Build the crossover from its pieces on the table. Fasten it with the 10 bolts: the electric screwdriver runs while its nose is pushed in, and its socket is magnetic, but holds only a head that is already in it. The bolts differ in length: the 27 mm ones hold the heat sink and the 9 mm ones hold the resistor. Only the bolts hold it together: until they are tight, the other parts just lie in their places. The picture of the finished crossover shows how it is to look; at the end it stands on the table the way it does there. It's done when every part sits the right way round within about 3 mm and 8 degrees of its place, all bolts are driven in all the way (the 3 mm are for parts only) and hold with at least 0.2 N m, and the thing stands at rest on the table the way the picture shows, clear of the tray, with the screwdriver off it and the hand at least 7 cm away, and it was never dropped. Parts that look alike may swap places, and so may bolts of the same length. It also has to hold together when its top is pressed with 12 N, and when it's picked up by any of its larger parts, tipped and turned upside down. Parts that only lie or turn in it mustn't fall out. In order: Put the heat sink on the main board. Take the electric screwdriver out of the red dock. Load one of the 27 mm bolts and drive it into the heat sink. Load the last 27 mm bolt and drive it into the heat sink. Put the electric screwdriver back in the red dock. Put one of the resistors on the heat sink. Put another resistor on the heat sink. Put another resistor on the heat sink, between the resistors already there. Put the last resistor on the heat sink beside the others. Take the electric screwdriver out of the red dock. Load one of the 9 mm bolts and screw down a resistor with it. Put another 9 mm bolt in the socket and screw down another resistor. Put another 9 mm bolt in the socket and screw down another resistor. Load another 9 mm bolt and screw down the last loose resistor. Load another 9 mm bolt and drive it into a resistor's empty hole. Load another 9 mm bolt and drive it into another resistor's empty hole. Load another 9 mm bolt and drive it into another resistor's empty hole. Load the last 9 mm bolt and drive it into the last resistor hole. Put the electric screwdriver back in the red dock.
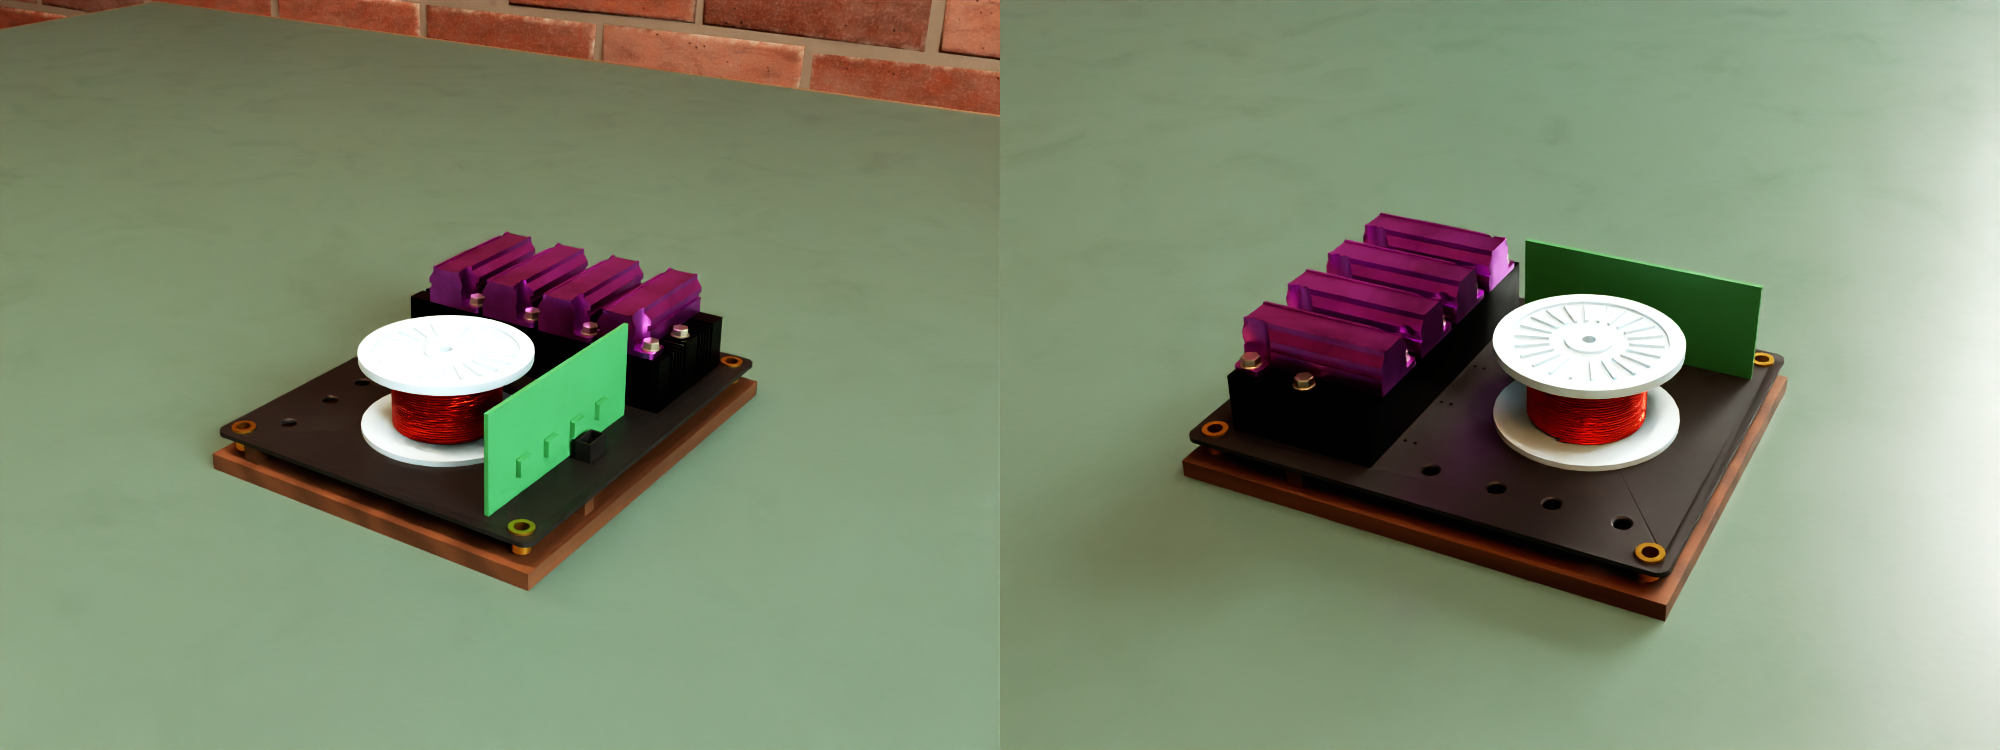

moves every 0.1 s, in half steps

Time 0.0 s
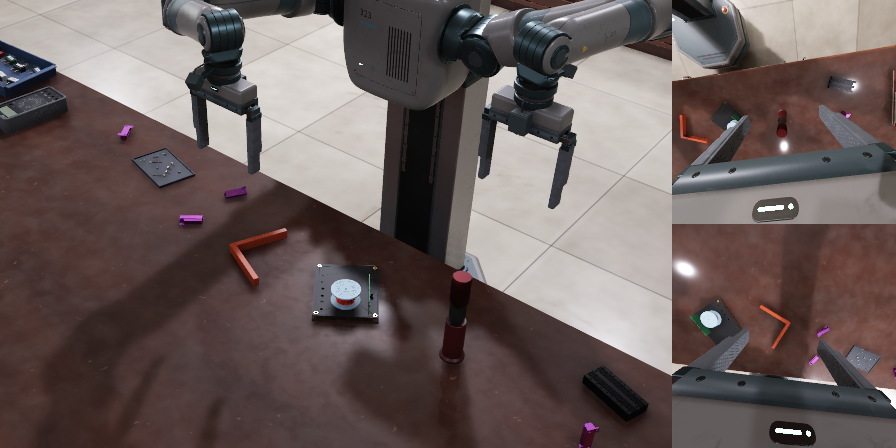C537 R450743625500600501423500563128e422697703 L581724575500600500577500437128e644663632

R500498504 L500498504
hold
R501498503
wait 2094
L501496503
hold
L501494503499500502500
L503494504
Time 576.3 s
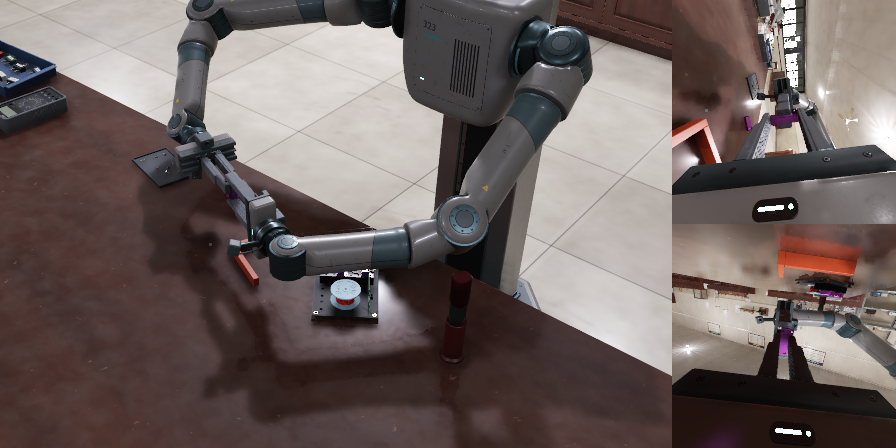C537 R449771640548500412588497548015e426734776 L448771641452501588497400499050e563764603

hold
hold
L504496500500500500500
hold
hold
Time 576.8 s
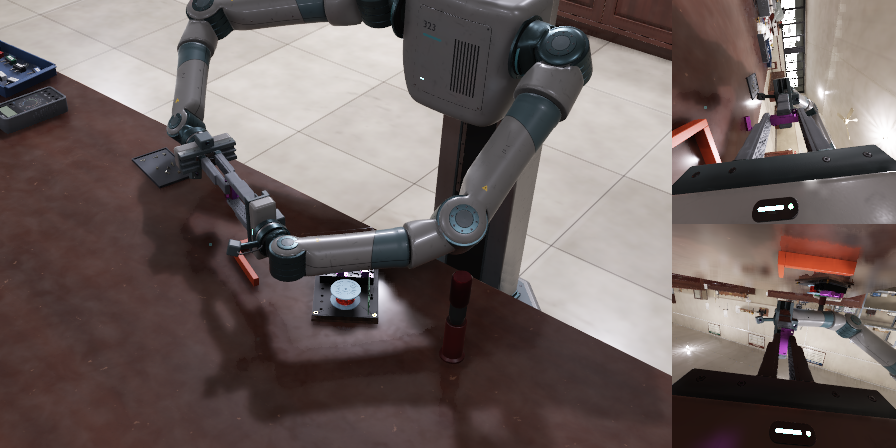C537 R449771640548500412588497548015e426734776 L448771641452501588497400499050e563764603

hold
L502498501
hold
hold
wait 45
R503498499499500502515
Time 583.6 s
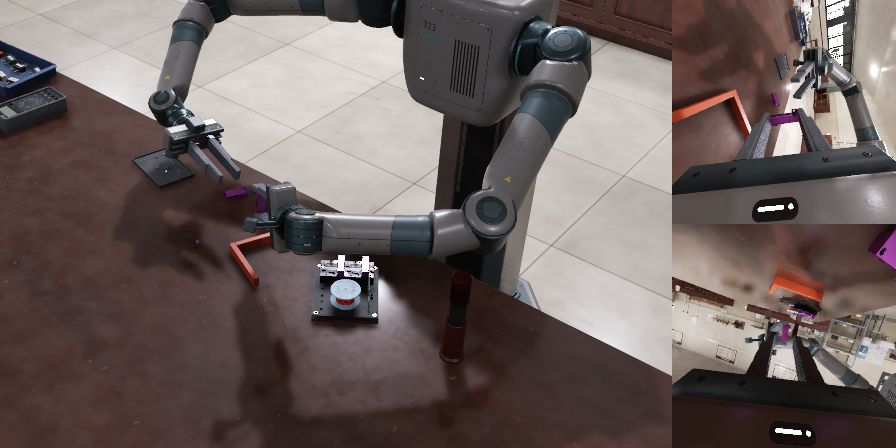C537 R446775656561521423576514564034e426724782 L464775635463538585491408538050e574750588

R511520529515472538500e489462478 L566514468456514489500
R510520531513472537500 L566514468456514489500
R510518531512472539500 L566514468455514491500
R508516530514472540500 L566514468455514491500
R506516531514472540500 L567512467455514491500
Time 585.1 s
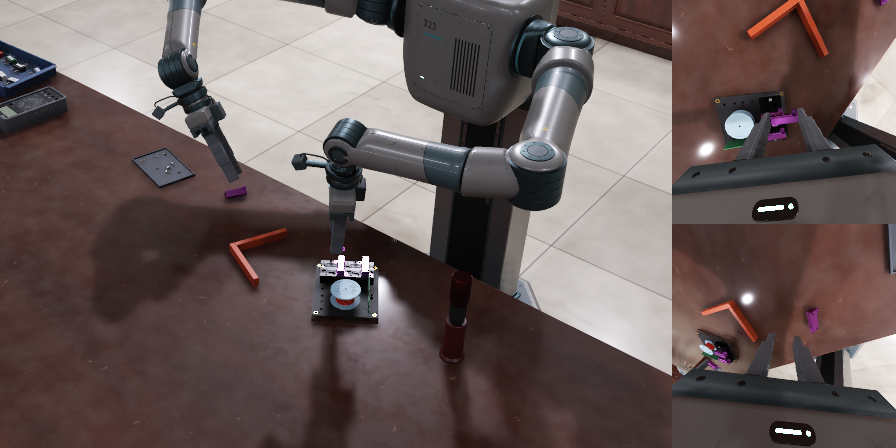C537 R447787675543587476503525597034e423703773 L504784613495599516499484599050e588714574

R498514529512472539500e498468467 L549518475469510494500
R498514529515472538500 L535530483478506494500
R496512528513474537500 L520538488487504495500
R499510527513474537500 L511540492
R497510526513474537500 L504538497
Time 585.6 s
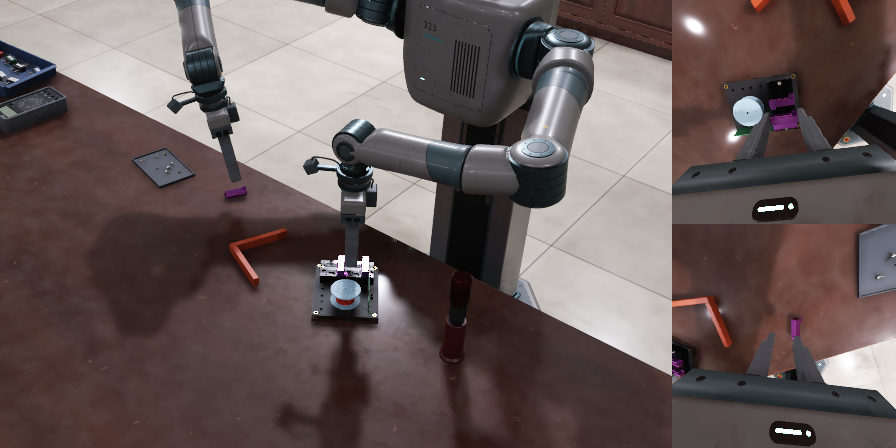C537 R446790681520598491478513597034e423697767 L511790609500600500503500600050e588714574

R498516524513476535500e496492463 L503530499499500502500
R498522520511480529500e495510468 L503520499
R501530514507486520500 L503510499e500502500
R501534510505492512500
R500530504
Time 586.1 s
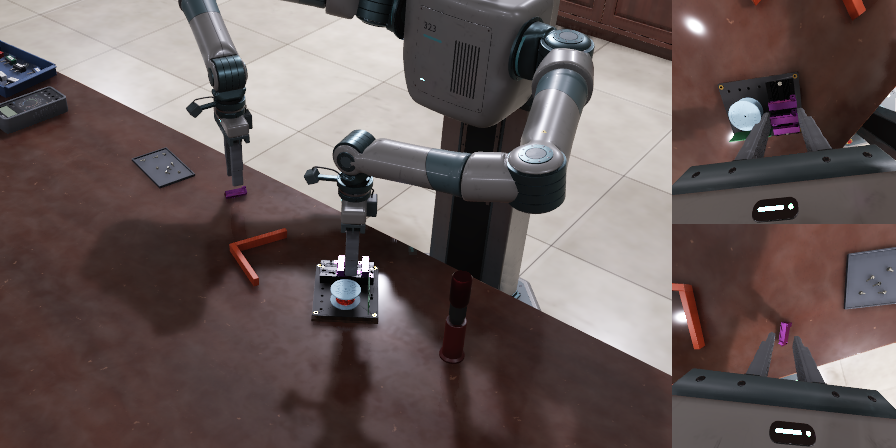C537 R445796685501600500463501593034e422698761 L511795608500600500503500600050e588716574

R502522501501498503500
R503512499
hold
hold
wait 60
L502502501
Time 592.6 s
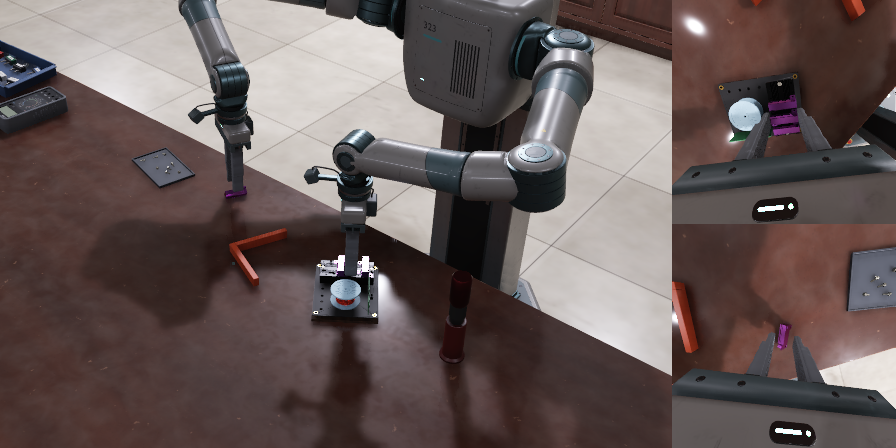C537 R445799685500600500463500593034e422699760 L511795609500600500503500600050e588716574

L503504502
L503508502
L504508500
L504508500
L503506499
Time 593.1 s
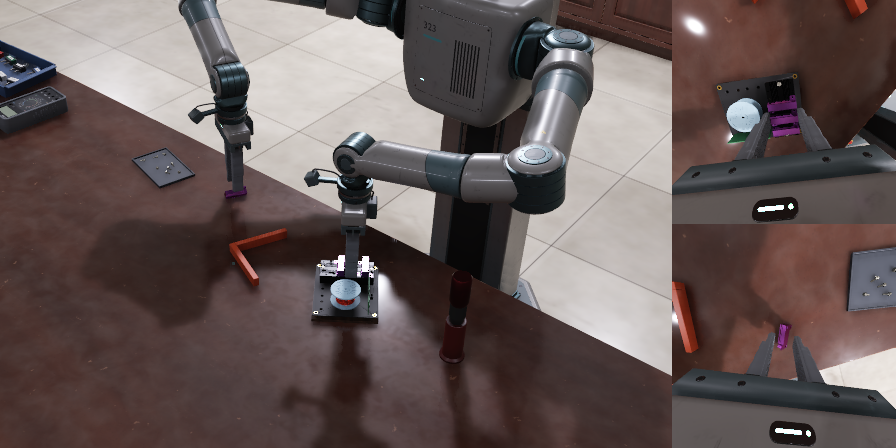C537 R445799685500600500463500593034e422699760 L511797609500600500503500600050e589717574

L502504501
L502504501
hold
L503502499
hold
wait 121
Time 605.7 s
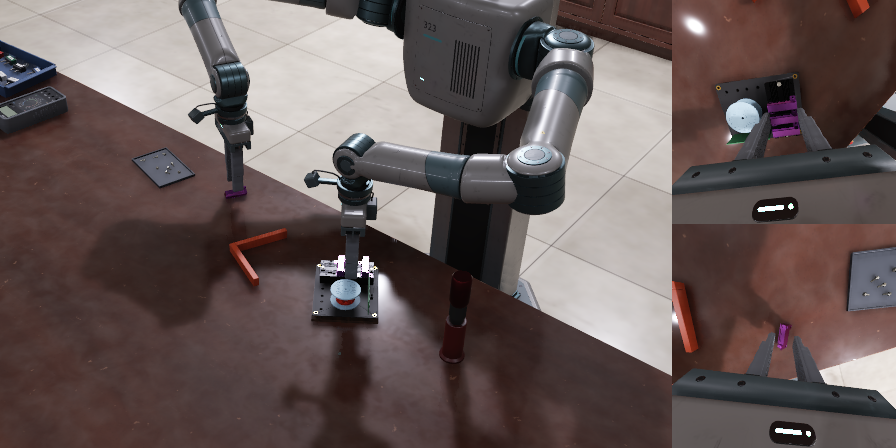C537 R445799685500600500463500593034e422699760 L511797609500600500504500600050e588717574

R502500501 L503502499500500500514
R502504501 L503502499500500500507
R502510501
R502516501
R503522499 L503494502
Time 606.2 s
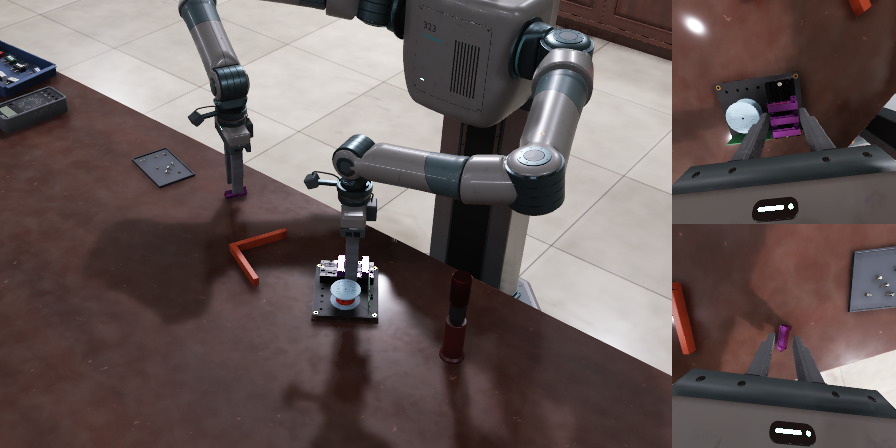C537 R445801685500600500463500593034e422700760 L511798608500600500504500600057e588718574

R503526499 L503490502
R504524497 L502480501
R503518499 L502470501
R504510500 L504460500
R503504502 L504454500
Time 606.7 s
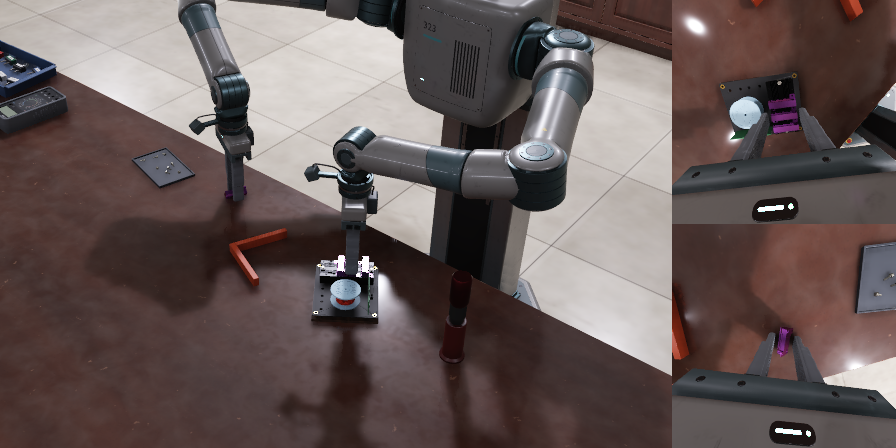C537 R445806684500600500463500593034e421702758 L512793609500600500504501600057e589715574

R502500501500500500475 L504456500
L502466501
L502478501
L502488501
hold
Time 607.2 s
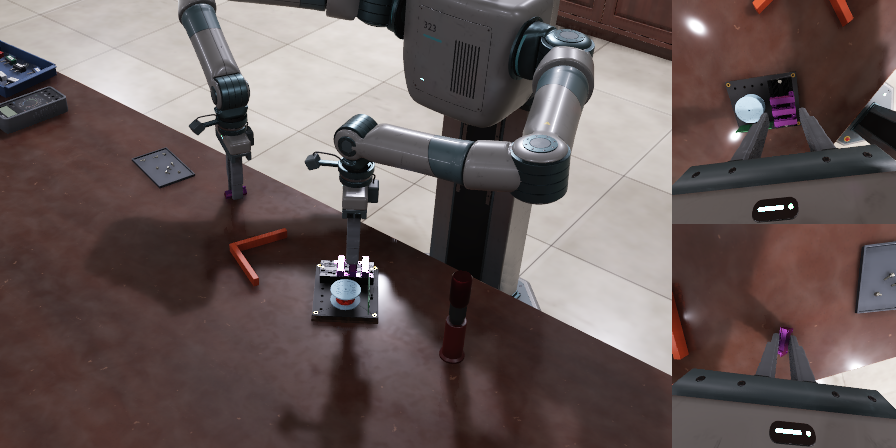C537 R445806685500600500463500593018e421703758 L512787609500600500504500600057e589712574

hold
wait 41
L502498501500500500508
R504492500 L498494503503502504500
R504484500 L493488508503502506500
R504468500 L485478514509506512500
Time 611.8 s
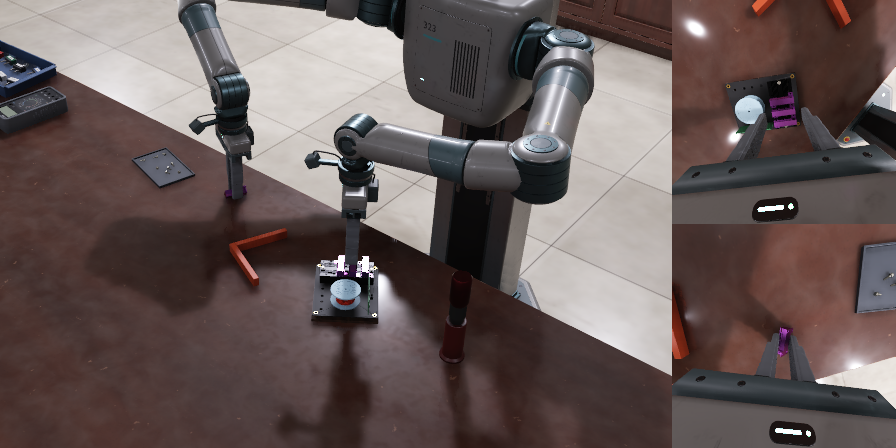C537 R445805684500600500463500593018e421702758 L511786609498600501504499600065e589712574

R502450501 L474466522513508517500
R505436496497500496500 L463456532519512524500
R509426489495498493500 L456448537522514531500
R517424478489496487500e504474521 L454442541524514534500
R524424465484492480500 L454438541524514534500
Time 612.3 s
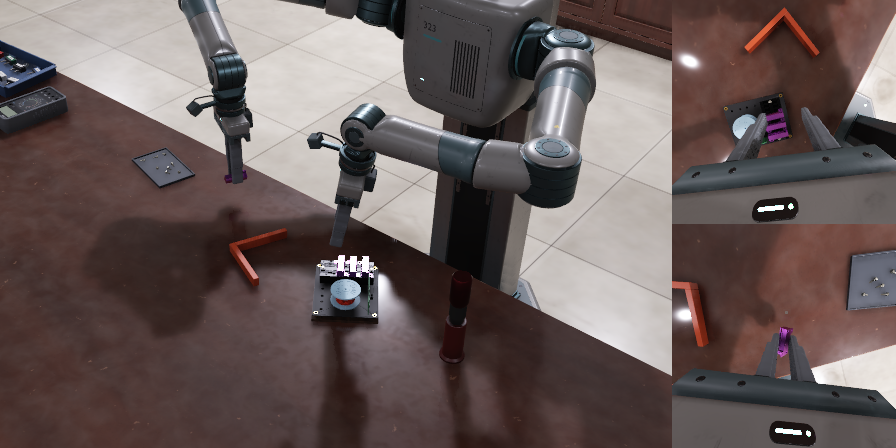C537 R446793683504600497462504592018e422698763 L503777615482597514513488598065e594713573

R532428456478490474500 L453436542524514534500
R537430447475490467500 L453436542525516533500
R539432444471490465500 L453436542524516534500
R541430443472488464500 L455436543526516535500
R543428444471488463500 L458436543526514535500
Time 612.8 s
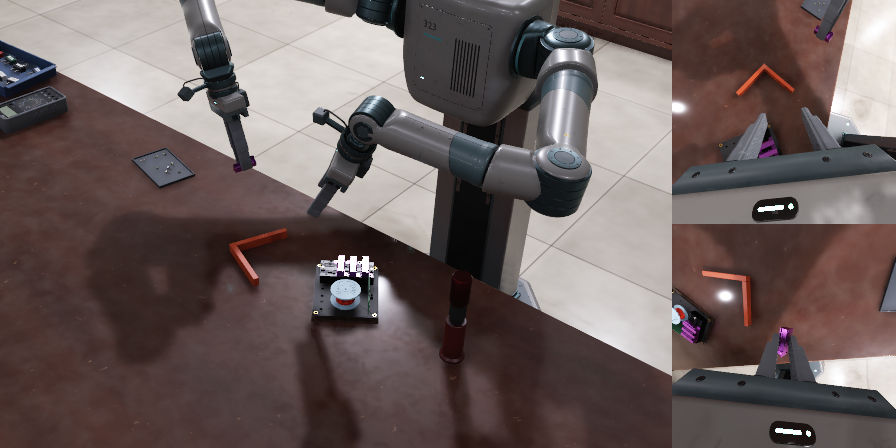C537 R454778672527595481459529586018e423697768 L493764624462586534529476593065e597717572

R543428444471488463500 L458434543527514534500
R540428445470490464500e498514499 L458432543525516533500
R539428444470490464500 L457432544524516534500
R539426444472488464500 L458430543524516534500
R540426445472488464500 L459432541526514535500
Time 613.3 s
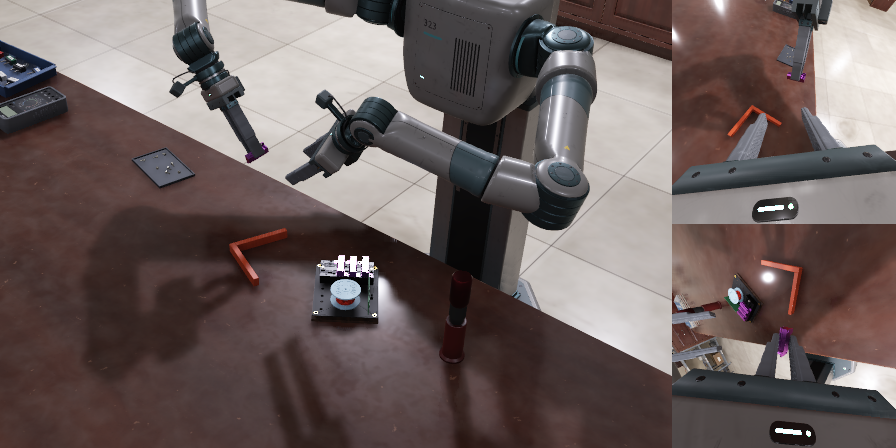C537 R462763660552578466463557574018e422701768 L483750633448567553546469583065e597725573

R539426444471488463500 L463434537525514533500
R538426445470490464500 L465442533523512529500
R536428449471490465500 L474454526517510523500
R533432457476492470500e495522468 L482466520512506516500
R528446467481492476500 L492480509
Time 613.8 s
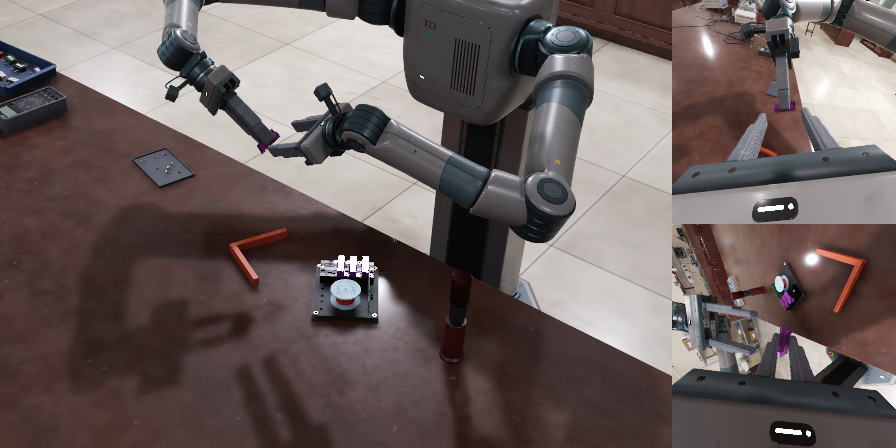C537 R469747649573554458475578558018e421707763 L476739640442548566559468574065e593733575

R520460477487496483500 L500488504504502505500
R513478489
R506488494496500495500
hold
hold
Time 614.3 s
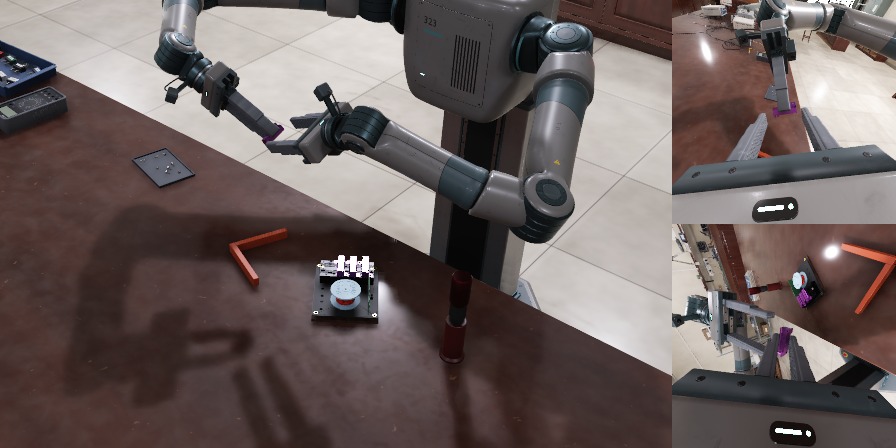C537 R471742646578546456480583552018e421708761 L475738640442545568560468573065e593734576

hold
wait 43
L501498503
L500500504
L498504508
L493508512498500499500
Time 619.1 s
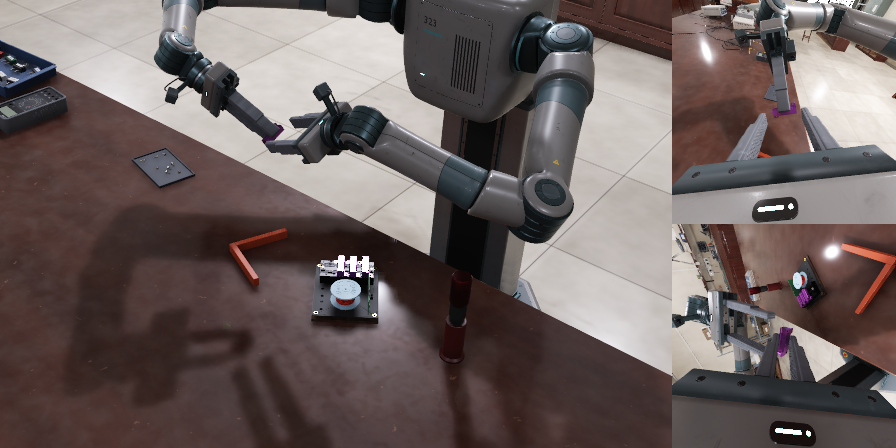C537 R471742646578546456480583552018e421708761 L475738641442545568560468573065e592734576

L490510517
L486510520
L485512522
L485512522
L488510521
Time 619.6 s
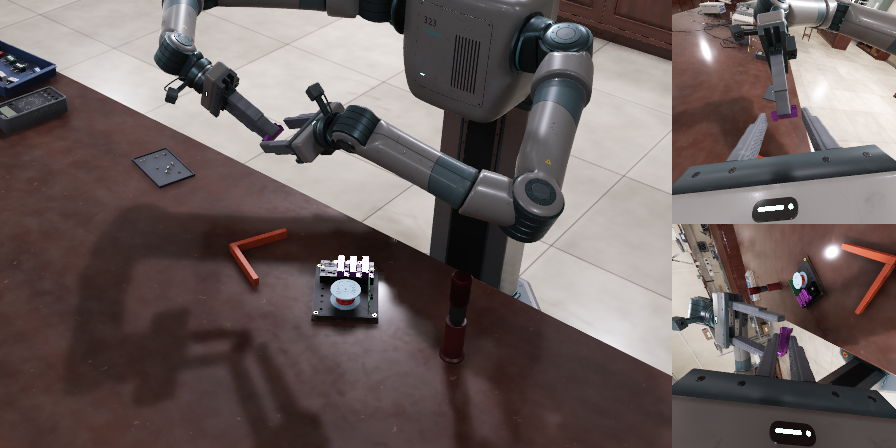C537 R471742646578546456480583552018e421708761 L471741645442546567560468573065e589735577

L492508514
L497504510498500499500
R504498500 L500502504
hold
hold
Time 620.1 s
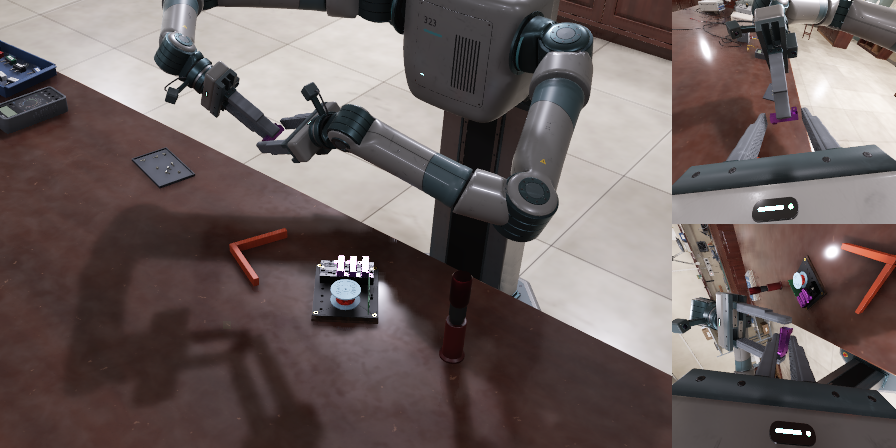C537 R472742646578546456480583552018e421708761 L470742647443547567560468573065e587735578

L502498501502500501478
hold
hold
L503498499500500500500
hold
L503498499500500500491
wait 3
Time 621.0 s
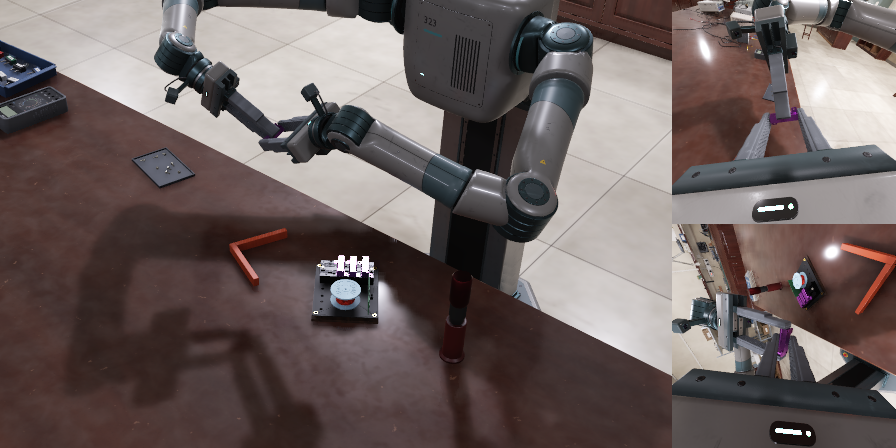C537 R471742646578546456481583552018e421708761 L470742647443546568560468573050e587735578

R503498502500498500500
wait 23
R503498502500500500514
R503498502500500500508
hold
hold
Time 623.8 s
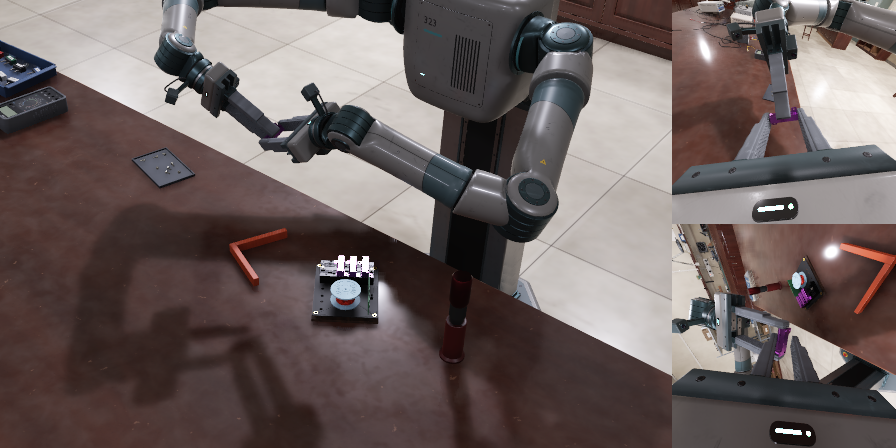C537 R471743646578546456481583553026e421708761 L470742647443546568560468573050e587735578

hold
hold
hold
R499496502
R494492506
R483484513 L505500498498500499500
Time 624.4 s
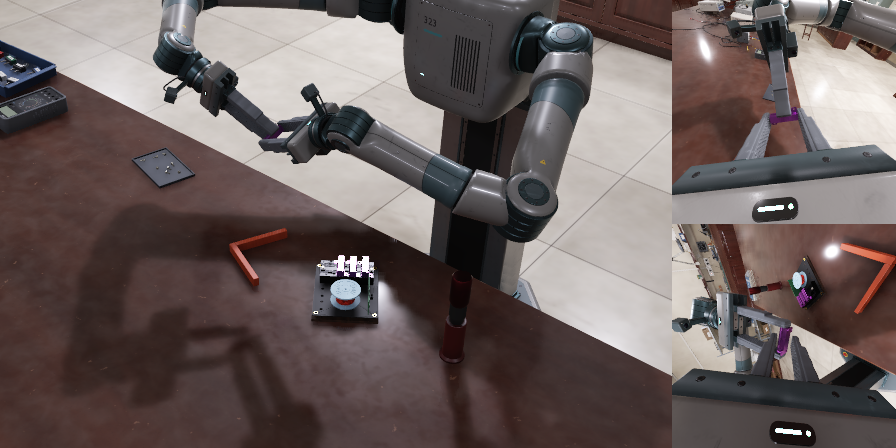C537 R471742646578546457481583552026e421708761 L470742647443546568560468573050e587735578

R472478521 L507506495496498495500
R462474527 L515518486492494489500
R458472529 L523530476487492483500
R461474524 L530540464481488476500
R471478518 L534550455477486471500
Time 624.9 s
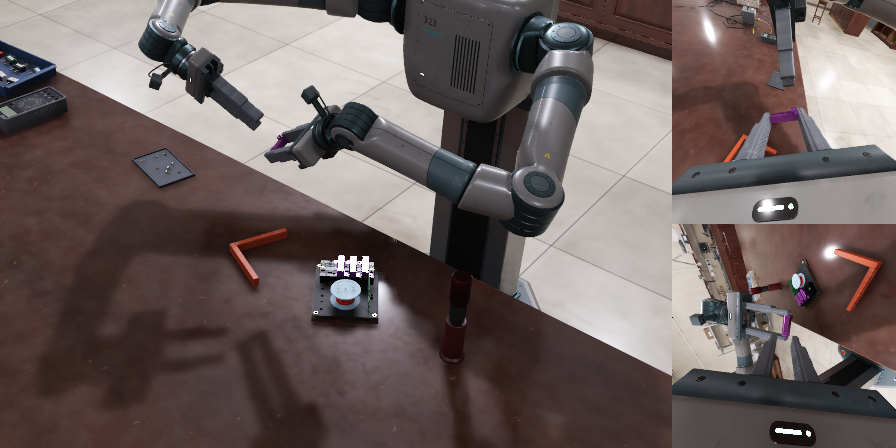C537 R462737652578545456481583552026e422707765 L473748642445558560552468579050e588731576

R481486510 L537554450476484468500
R492492507 L540558449475484467500
L543558448475484467500
L545556449473484466500
L545554449474484465500
